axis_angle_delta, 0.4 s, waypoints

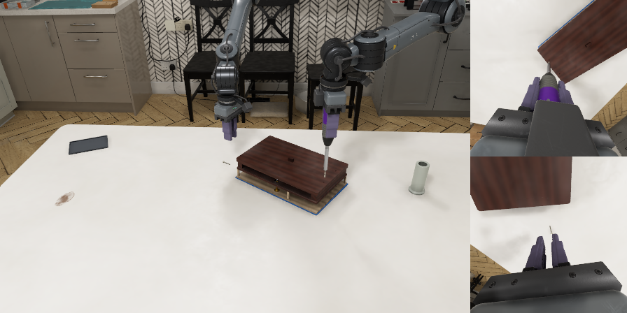R 178 -233 124, 0 0 -100, 100 -5 0, 16. L 223 126 259, 0 0 -100, -83 -56 0, 35. Base. Camera 1175 450 812, -70 -47 -54, -53 85 -5

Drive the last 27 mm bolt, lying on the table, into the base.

right position: 0.2 -4.2 -3.6; rotation: -0.41 -0.04 0.91 1.1; gripper: 1.9
left position: 0.0 -0.1 -1.2; rotation: -0.80 -0.57 -0.18 0.1; gripper: 2.5
base: 0.0 0.0 0.0
